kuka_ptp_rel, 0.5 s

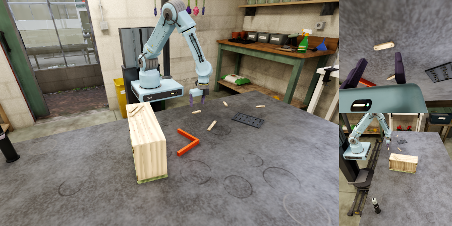R joints -11 39 19 119 -36 30 44, 456 191 63, 0 0 -100, -2 100 0, 68. Torso joints 490. Base. Camera 1273 -365 521, -81 34 -48, 40 92 -2

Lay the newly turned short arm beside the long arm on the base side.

PTP_REL {A1 -0.02, A2 0.58, A3 -0.25, A4 0.07, A5 -0.43, A6 -0.74, A7 -0.48}
